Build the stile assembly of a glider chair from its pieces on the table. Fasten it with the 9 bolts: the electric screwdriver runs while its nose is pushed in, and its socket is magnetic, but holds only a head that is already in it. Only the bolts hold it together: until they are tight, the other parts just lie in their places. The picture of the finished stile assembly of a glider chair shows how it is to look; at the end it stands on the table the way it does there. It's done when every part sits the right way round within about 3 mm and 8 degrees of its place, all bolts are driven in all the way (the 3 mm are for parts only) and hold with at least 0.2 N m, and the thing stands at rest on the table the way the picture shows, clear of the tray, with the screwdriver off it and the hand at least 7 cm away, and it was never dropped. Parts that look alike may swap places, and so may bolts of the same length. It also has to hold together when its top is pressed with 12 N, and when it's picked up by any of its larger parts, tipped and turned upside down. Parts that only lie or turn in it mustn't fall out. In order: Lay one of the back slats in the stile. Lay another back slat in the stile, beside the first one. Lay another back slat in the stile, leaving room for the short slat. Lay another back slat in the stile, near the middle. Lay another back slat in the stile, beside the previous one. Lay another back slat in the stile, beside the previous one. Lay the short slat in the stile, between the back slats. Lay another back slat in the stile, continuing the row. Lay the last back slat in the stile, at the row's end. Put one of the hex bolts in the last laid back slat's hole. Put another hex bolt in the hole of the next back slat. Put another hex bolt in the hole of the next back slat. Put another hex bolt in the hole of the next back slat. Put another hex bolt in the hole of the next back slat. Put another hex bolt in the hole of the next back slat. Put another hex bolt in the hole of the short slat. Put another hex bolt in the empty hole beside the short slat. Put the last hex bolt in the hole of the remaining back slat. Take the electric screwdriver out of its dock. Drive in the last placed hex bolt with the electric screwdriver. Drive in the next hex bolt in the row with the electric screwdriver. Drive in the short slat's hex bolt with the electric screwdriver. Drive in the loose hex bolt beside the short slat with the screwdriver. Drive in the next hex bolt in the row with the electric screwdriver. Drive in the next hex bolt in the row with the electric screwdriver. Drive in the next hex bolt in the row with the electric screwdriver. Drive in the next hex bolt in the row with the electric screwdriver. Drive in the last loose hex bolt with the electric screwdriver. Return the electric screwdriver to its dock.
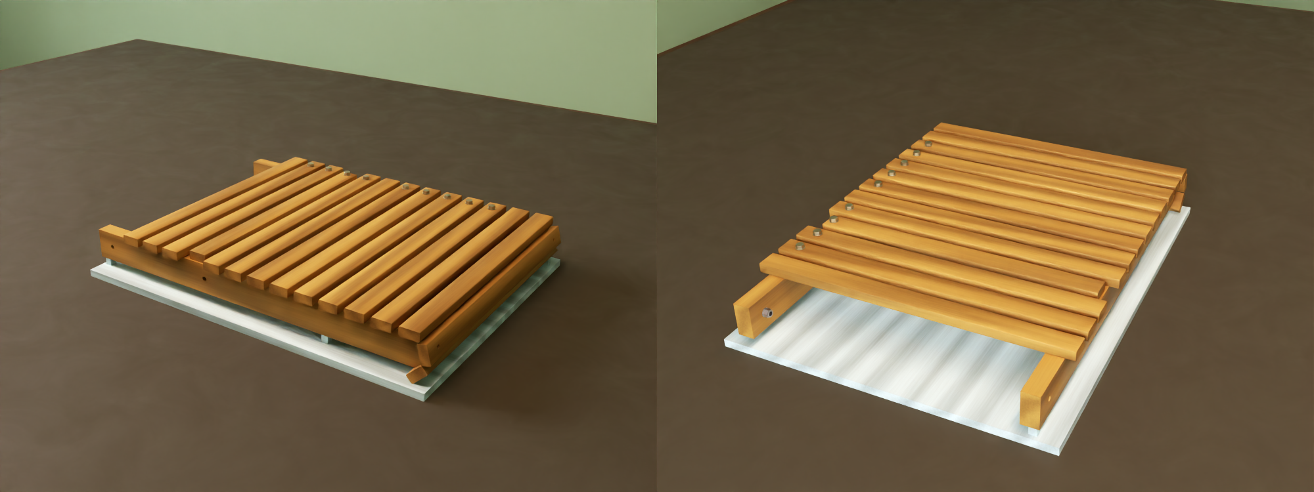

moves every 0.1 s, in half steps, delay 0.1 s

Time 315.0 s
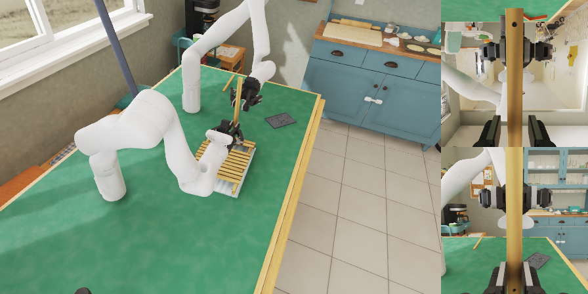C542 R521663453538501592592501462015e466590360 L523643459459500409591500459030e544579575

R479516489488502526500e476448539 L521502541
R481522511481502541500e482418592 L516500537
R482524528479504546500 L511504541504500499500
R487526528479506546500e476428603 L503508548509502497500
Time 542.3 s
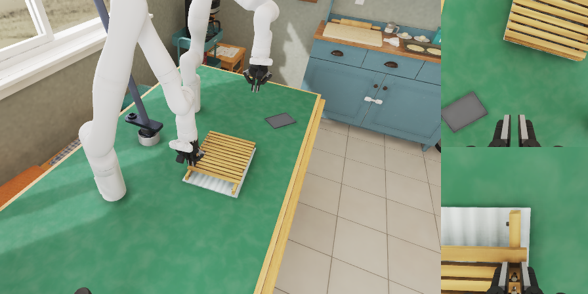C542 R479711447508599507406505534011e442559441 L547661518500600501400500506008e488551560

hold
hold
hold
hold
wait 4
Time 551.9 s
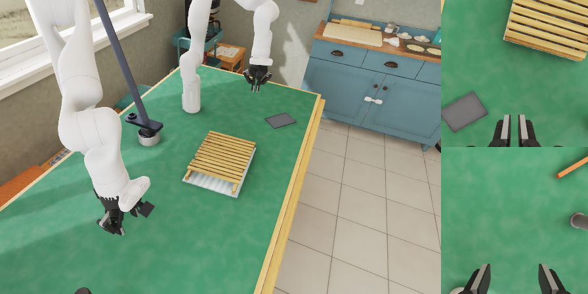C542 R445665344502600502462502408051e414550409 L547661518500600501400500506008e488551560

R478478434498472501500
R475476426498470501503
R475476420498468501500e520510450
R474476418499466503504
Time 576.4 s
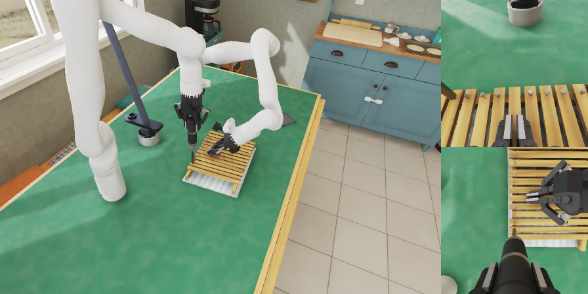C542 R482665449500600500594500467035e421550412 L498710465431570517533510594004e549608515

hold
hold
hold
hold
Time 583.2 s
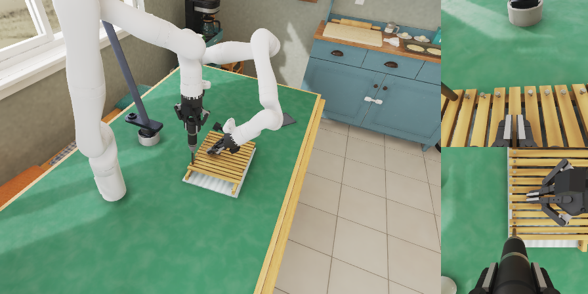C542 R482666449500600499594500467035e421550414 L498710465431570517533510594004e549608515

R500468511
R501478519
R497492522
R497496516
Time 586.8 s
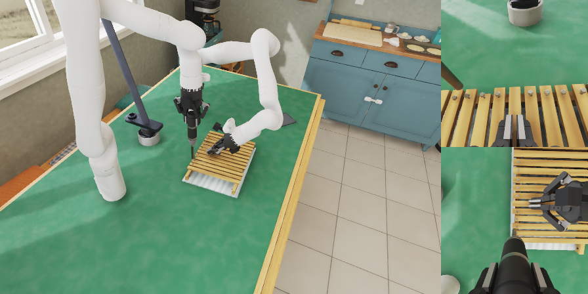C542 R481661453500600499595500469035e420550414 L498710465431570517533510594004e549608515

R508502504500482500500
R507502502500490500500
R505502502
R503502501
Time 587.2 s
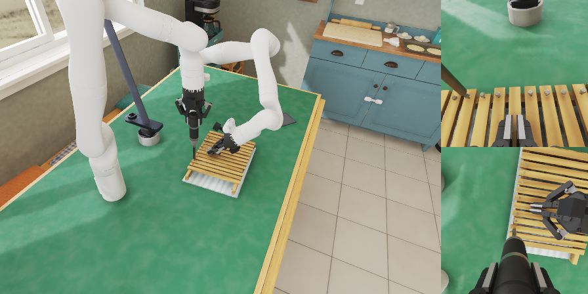C542 R483662454500600499598500482035e423551414 L498710465431570517533510594004e549608515

R500502500
R500504500
R500504500
hold
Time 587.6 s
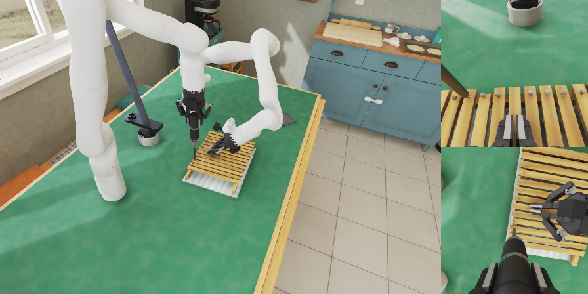C542 R483663454500600499598500482035e424551414 L498710465431570517533510594004e549608515

R500500500
hold
hold
hold
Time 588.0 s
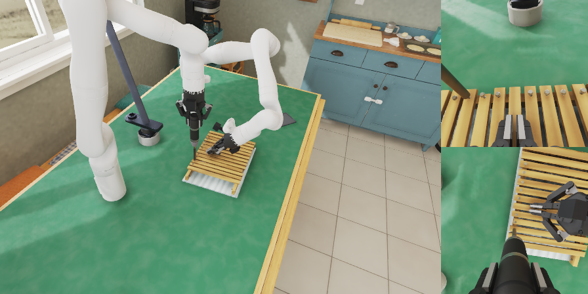C542 R483664454500600499598500482035e424551414 L498710465431570517533510594004e549608515

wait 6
R500494500
R499486498
R498482494
R498486488
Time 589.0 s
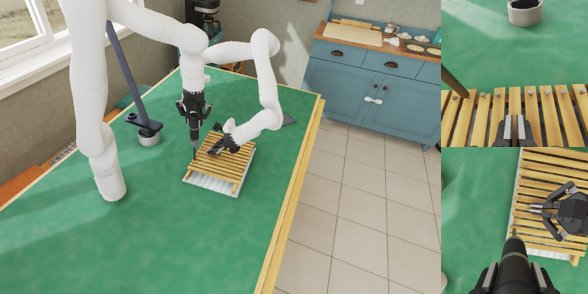C542 R483663454500600499598500483035e423551414 L498710465431570517533510594004e549608515

R499492485
R498496490
hold
hold
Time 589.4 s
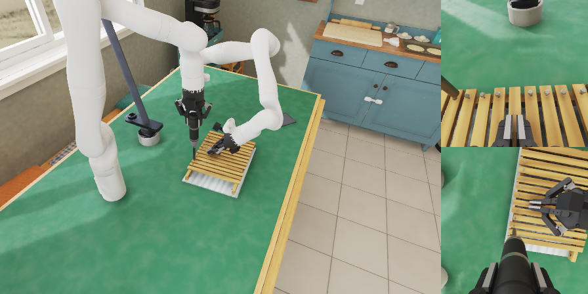C542 R483662451500600499598500483035e421550414 L498710465431570517533510594004e549608515

hold
hold
hold
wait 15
R501498502
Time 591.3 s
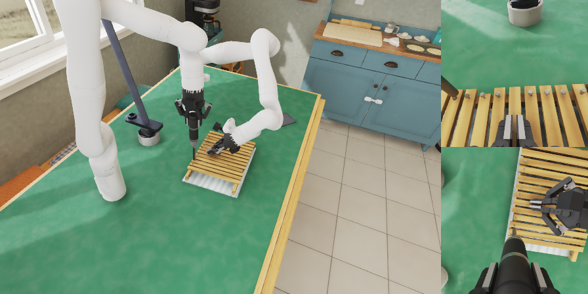C542 R483662451500600499598500482035e421550414 L498710465431570517533510594004e549608515

R501500508
R503504514
R502504512
R501504508
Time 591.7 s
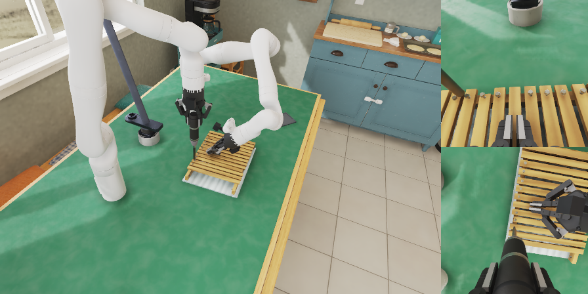C542 R483662453500600499598500482035e422551414 L498710465431570517533510594004e549608515

R499502504
R500504500
R502502499
R500502500
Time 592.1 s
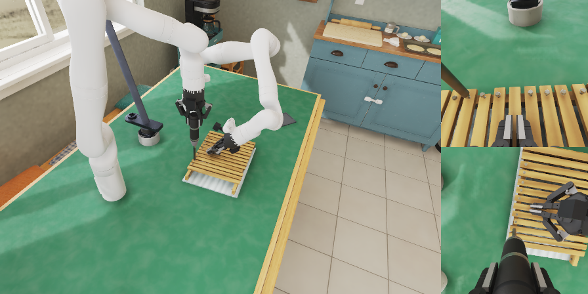C542 R483664454500600499598500483035e424551414 L498710465431570517533510594004e549608515

R500502500
R500502500
hold
hold
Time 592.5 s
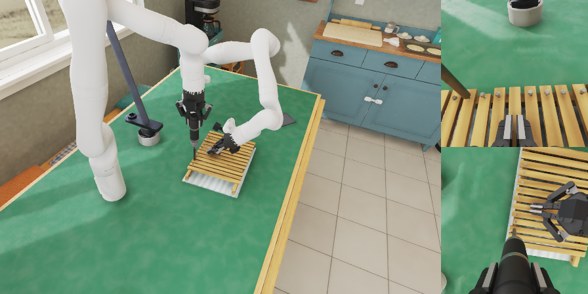C542 R483664454500600499598500482035e424551414 L498710465431570517533510594004e549608515

hold
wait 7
R499490498
R499482496
R498482490
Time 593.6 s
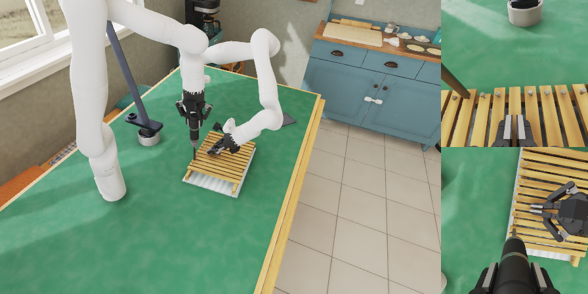C542 R483664454500600499598500483035e424551414 L498710465431570517533510594004e549608515

R499490485
R498496488
hold
hold
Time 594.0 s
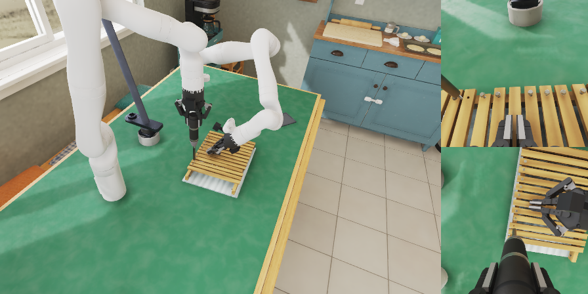C542 R483662452500600499598500482035e421550414 L498710465431570517533510594004e549608515

hold
hold
hold
hold
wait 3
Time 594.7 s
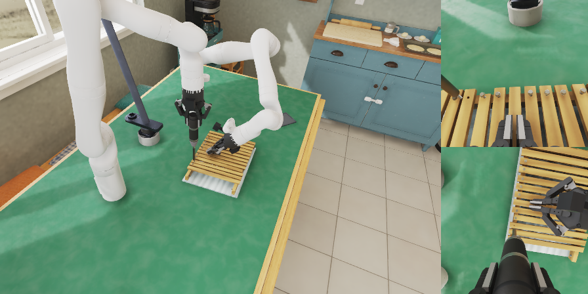C542 R483662452500600499598500482035e421550414 L498710465431570517533510594004e549608515

hold
hold
hold
hold
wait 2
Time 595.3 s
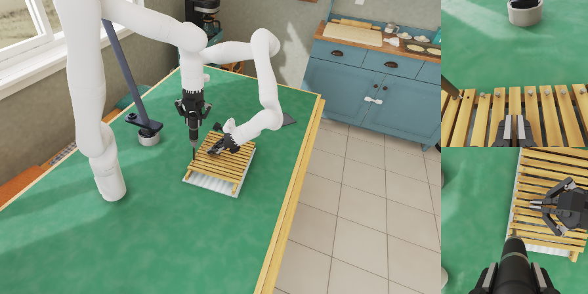C542 R483662452500600499598500482035e421550414 L498710465431570517533510594004e549608515

hold
hold
hold
hold
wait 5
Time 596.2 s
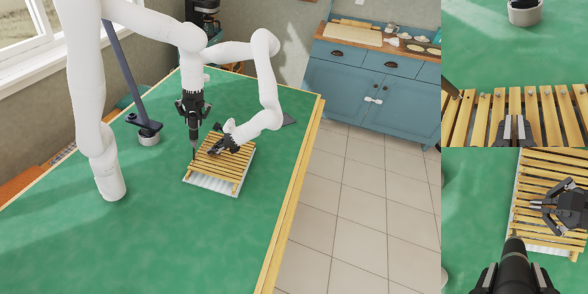C542 R483662452500600499598500482035e421550414 L498710465431570517533510594004e549608515

hold
hold
hold
hold
hold
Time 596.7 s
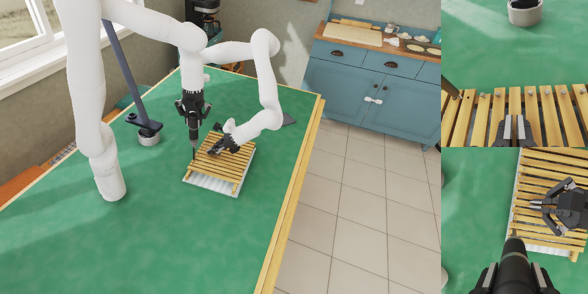C542 R483662452500600499598500482035e421550414 L498710465431570517533510594004e549608515

hold
hold
hold
hold
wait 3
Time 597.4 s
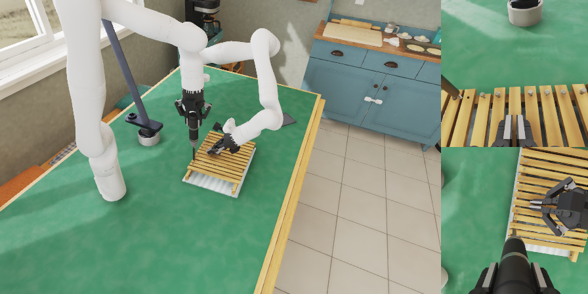C542 R483662452500600499598500482035e421550414 L498710465431570517533510594004e549608515

hold
hold
hold
hold
hold
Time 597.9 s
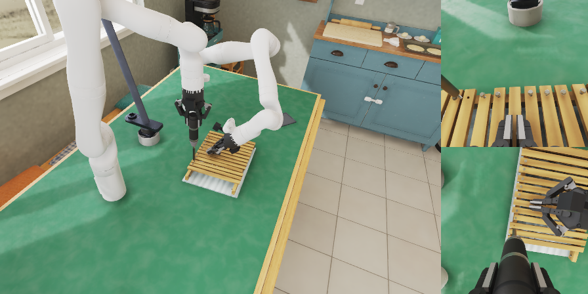C542 R483662452500600499598500482035e421550414 L498710465431570517533510594004e549608515

hold
hold
hold
hold
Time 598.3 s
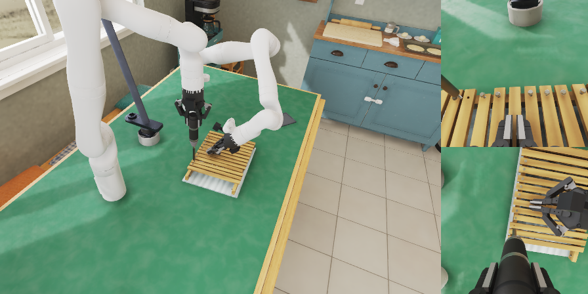C542 R483662452500600499598500482035e421550414 L498710465431570517533510594004e549608515

hold
hold
hold
hold
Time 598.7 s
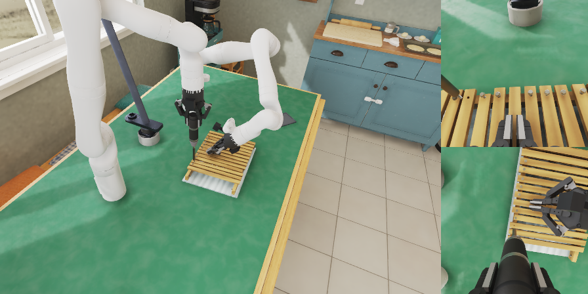C542 R483662452500600499598500482035e421550414 L498710465431570517533510594004e549608515

hold
hold
hold
hold
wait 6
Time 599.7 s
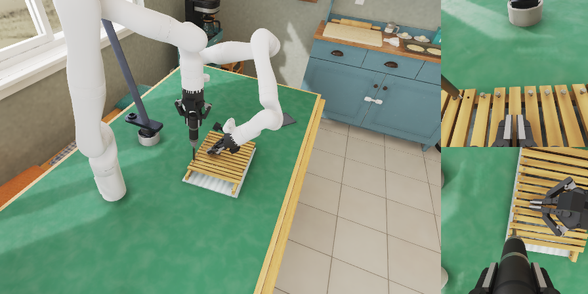C542 R483662452500600499598500482035e421550414 L498710465431570517533510594004e549608515

hold
hold
hold
hold
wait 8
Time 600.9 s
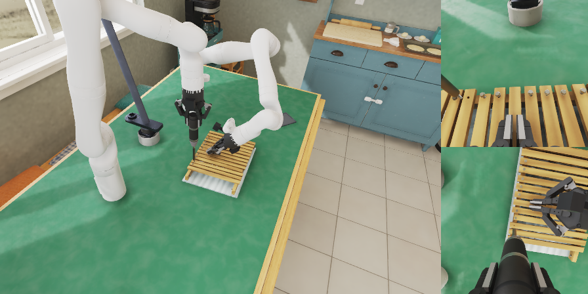C542 R483662452500600499598500482035e421550414 L498710465431570517533510594004e549608515

hold
hold
hold
hold
hold
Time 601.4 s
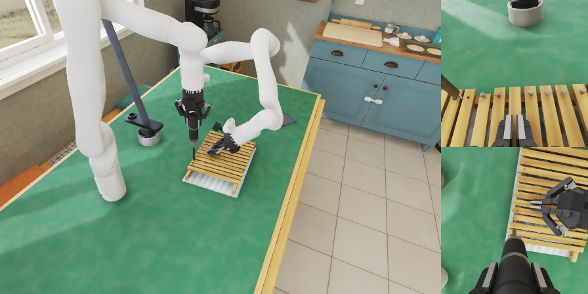C542 R483662452500600499598500482035e421550414 L498710465431570517533510594004e549608515

hold
hold
hold
hold
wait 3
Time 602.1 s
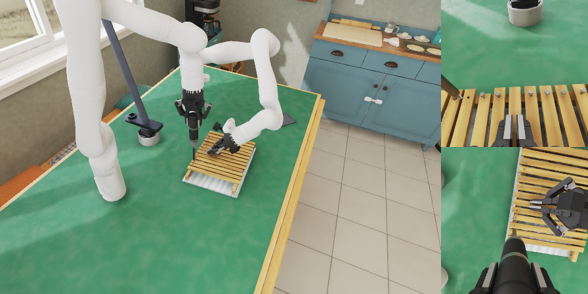C542 R483662452500600499598500482035e421550414 L498710465431570517533510594004e549608515

hold
hold
hold
hold
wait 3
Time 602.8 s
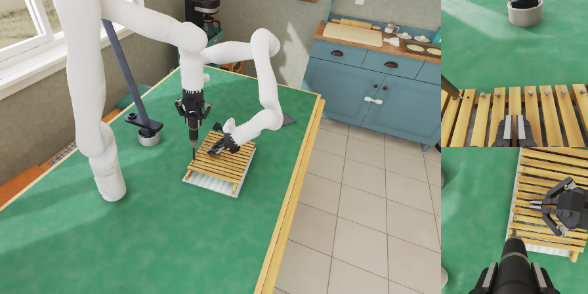C542 R483662452500600499598500482035e421550414 L498710465431570517533510594004e549608515

hold
hold
hold
hold
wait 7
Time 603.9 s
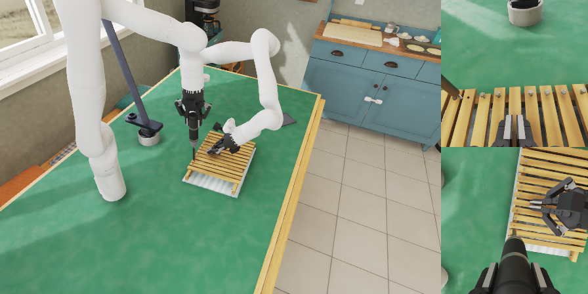C542 R483662452500600499598500482035e421550414 L498710465431570517533510594004e549608515

hold
hold
hold
hold
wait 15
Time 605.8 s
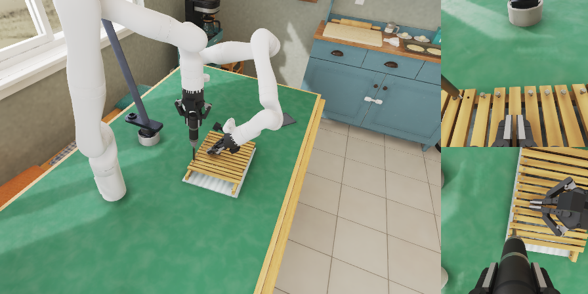C542 R483662452500600499598500482035e421550414 L498710465431570517533510594004e549608515

hold
hold
hold
hold
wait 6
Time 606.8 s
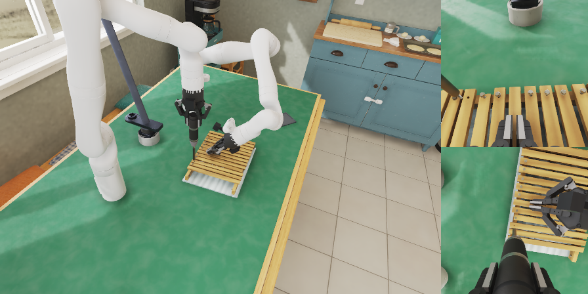C542 R483662452500600499598500482035e421550414 L498710465431570517533510594004e549608515

hold
hold
hold
hold
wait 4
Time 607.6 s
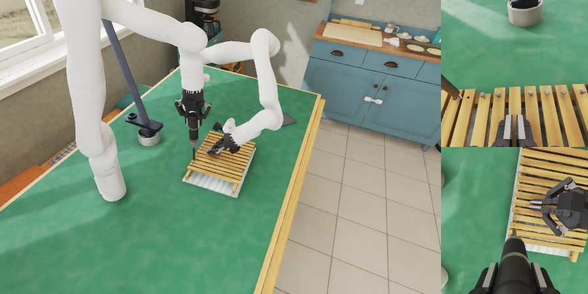C542 R483662452500600499598500482035e421550414 L498710465431570517533510594004e549608515

hold
hold
hold
hold
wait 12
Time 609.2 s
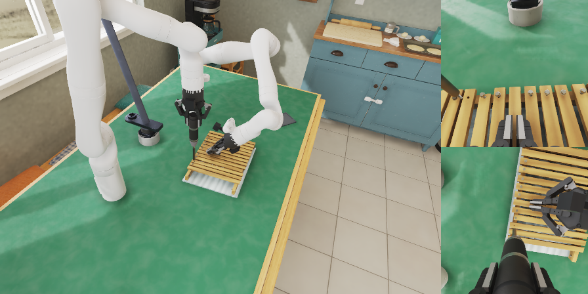C542 R483662452500600499598500482035e421550414 L498710465431570517533510594004e549608515

hold
hold
hold
hold
hold
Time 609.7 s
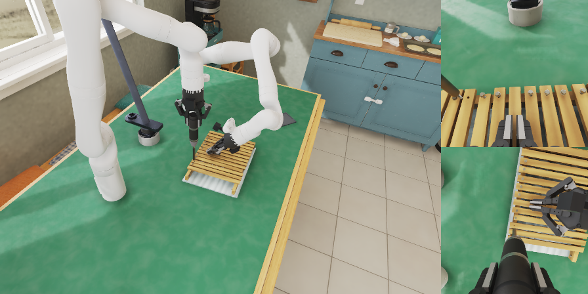C542 R483662452500600499598500482035e421550414 L498710465431570517533510594004e549608515

hold
hold
hold
hold
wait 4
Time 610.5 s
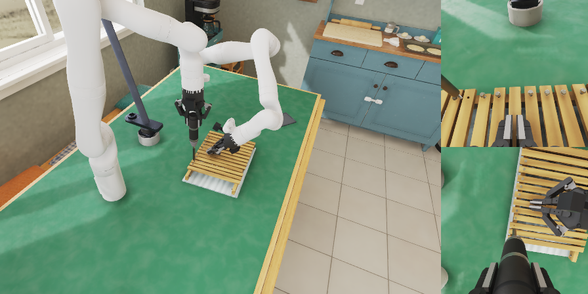C542 R483662452500600499598500482035e421550414 L498710465431570517533510594004e549608515

hold
hold
hold
hold
hold
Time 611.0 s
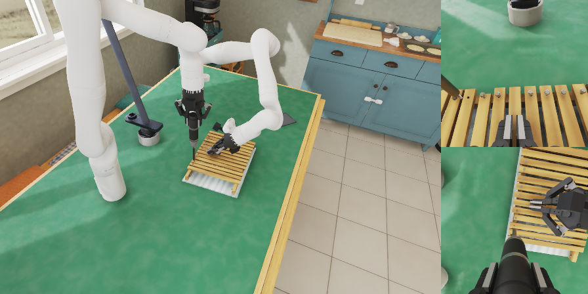C542 R483662452500600499598500482035e421550414 L498710465431570517533510594004e549608515

hold
hold
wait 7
R501498504
R501498508
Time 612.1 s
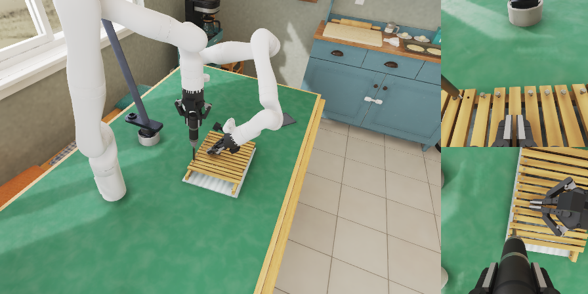C542 R483662452500600499598500482035e421550414 L498710465431570517533510594004e549608515

R502498512
R502498510
hold
hold
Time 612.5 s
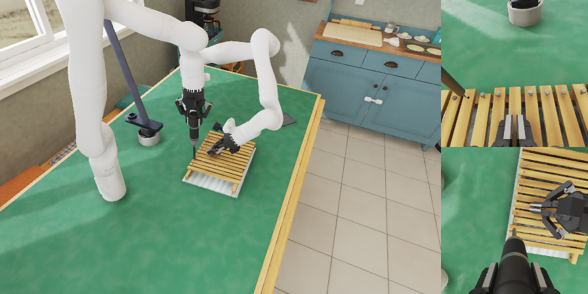C542 R483662453500600499598500482035e423551414 L498710465431570517533510594004e549608515

hold
R500498500
hold
hold
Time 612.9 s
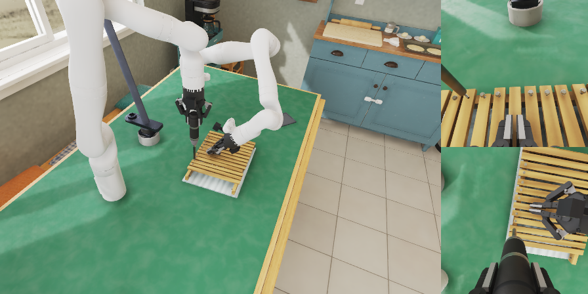C542 R483662454500600499598500482035e423551414 L498710465431570517533510594004e549608515

hold
hold
hold
hold
hold
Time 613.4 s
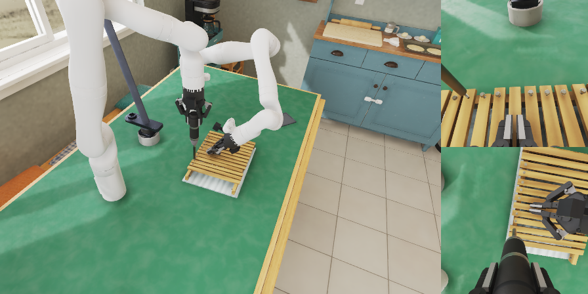C542 R483662454500600499598500482035e423551414 L498710465431570517533510594004e549608515

hold
hold
hold
hold
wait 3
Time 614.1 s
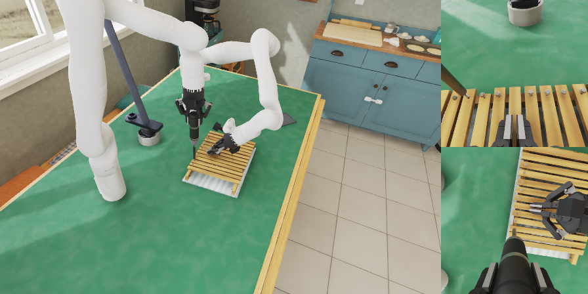C542 R483662454500600499598500482035e423551414 L498710465431570517533510594004e549608515

hold
hold
hold
hold
hold
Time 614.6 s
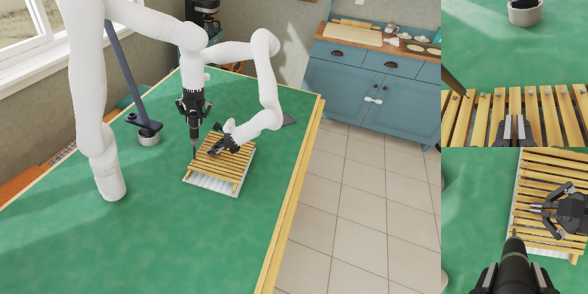C542 R483662454500600499598500482035e423551414 L498710465431570517533510594004e549608515

hold
hold
hold
hold
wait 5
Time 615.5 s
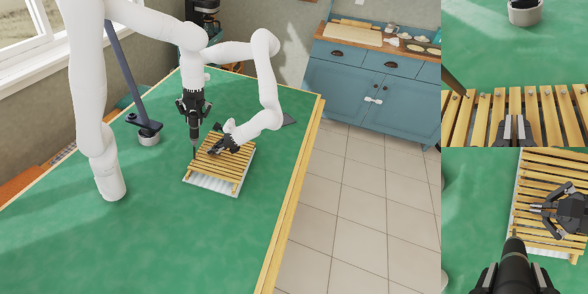C542 R483662454500600499598500482035e423551414 L498710465431570517533510594004e549608515

hold
hold
hold
hold
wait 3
